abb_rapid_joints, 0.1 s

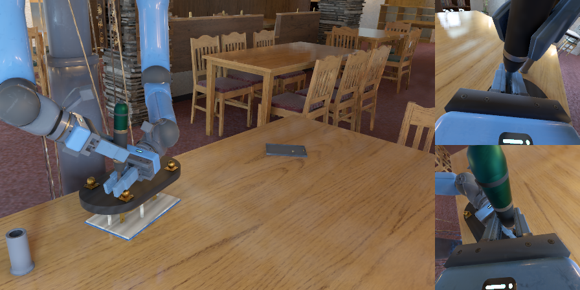R joints 9 13 95 58 -103 107, 527 -103 223, 9 82 -56, 99 -14 -5, 30. L joints -24 5 79 72 -38 106, 532 -124 140, 46 -85 -27, -86 -50 9, 14. Torso joints 724. Base. Camera 1292 -403 573, -74 55 -38, 58 81 3
T_ROB_R: MoveAbsJ [9.3,13.5,94.9,58.0,-102.6,107.2], vmax, fine, tool0;
T_ROB_R: g_MoveTo 29.7;
T_ROB_L: MoveAbsJ [-23.6,5.3,78.7,71.5,-38.5,105.6], vmax, fine, tool0;
T_ROB_L: g_MoveTo 13.8;
Set_torso [724.4];
Set_base [0.0,0.0,0.0];

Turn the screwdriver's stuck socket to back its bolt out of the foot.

T_ROB_R: MoveAbsJ [9.2,13.4,94.6,58.1,-102.0,106.5], vmax, fine, tool0;
T_ROB_R: g_MoveTo 20.3;
T_ROB_L: MoveAbsJ [-23.2,5.2,78.8,71.4,-38.9,105.8], vmax, fine, tool0;
T_ROB_L: g_MoveTo 0.0;
Set_base [0.1,0.1,0.0];
